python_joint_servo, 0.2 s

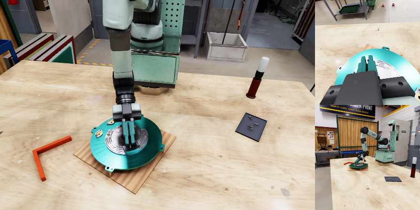R joints 3 59 -5 133 -23 -71 0, 481 -16 91, 81 25 -54, 29 -96 0, 8. Camera 916 107 600, -78 -6 -62, -11 99 3
arm.servo_j([0.047, 1.037, -0.091, 2.313, -0.394, -1.233, -0.008])
arm.gripper.move(0.008)

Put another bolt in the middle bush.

arm.servo_j([0.030, 0.914, -0.103, 2.365, -0.375, -1.077, 0.027])
arm.gripper.move(0.000)
